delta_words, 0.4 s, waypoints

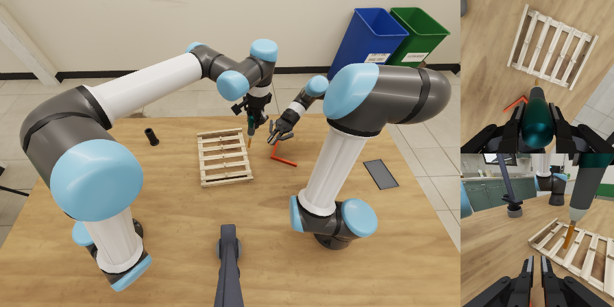R 193 717 528, -62 41 -67, -73 0 68, 11. L 90 582 520, -1 100 -1, -50 0 87, 37. Camera 850, 0 85 53, 100 0 0

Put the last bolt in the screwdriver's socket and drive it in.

R right 51 up 42 away 5 tipaway 19 tipright 18 L left 92 down 7 away 32 ccw 8 close 9
